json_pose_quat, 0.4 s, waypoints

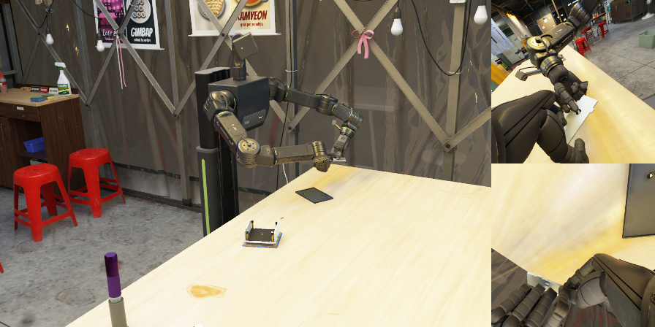R 487 47 103, -17 99 1, -19 -2 -98, 0, tips 12 31 105, 20 42 105, 5 44 105, -9 35 50, -18 34 45. L 497 78 104, -26 -2 -97, -12 99 1, 31, tips 13 -10 91, 13 -70 91, 5 -37 62, -8 -34 55, -18 -33 50. Base. Camera 1469 -1981 837, -55 78 -31, 82 57 -5
{"right": {"position": [0.487, 0.047, 0.103], "rotation": [0.700, -0.703, 0.007, 0.126], "gripper": 0.000, "thumb": [0.012, 0.031, 0.105], "index": [0.020, 0.042, 0.105], "middle": [0.005, 0.044, 0.105], "ring": [-0.009, 0.035, 0.050], "little": [-0.018, 0.034, 0.045]}, "left": {"position": [0.497, 0.078, 0.104], "rotation": [0.129, 0.061, -0.990, 0.001], "gripper": 0.031, "thumb": [0.013, -0.010, 0.091], "index": [0.013, -0.070, 0.091], "middle": [0.005, -0.037, 0.062], "ring": [-0.008, -0.034, 0.055], "little": [-0.018, -0.033, 0.050]}, "base": [0.000, 0.000, 0.000]}

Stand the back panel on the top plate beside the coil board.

{"right": {"position": [0.493, 0.032, 0.105], "rotation": [0.665, -0.721, 0.126, 0.149], "thumb": [0.013, 0.038, 0.103], "index": [0.019, 0.042, 0.105], "middle": [0.005, 0.042, 0.104], "little": [-0.018, 0.033, 0.046]}, "left": {"position": [0.498, 0.078, 0.124], "rotation": [0.128, 0.064, -0.990, 0.001], "gripper": 0.030, "thumb": [0.012, -0.010, 0.091], "index": [0.013, -0.069, 0.092], "little": [-0.017, -0.033, 0.050]}, "base": [0.000, 0.001, 0.000]}
